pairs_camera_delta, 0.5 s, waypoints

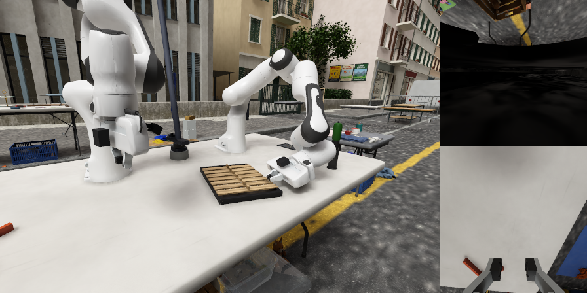R -234 34 512, -2 97 25, 74 18 -64, 30. L 196 119 816, -90 39 -18, 29 26 -92, 6. Camera 355, 2 -97 -25

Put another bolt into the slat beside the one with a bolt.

R: position x=+0 y=+0 z=+0 | L: position x=+0 y=+0 z=+0 grip=+8
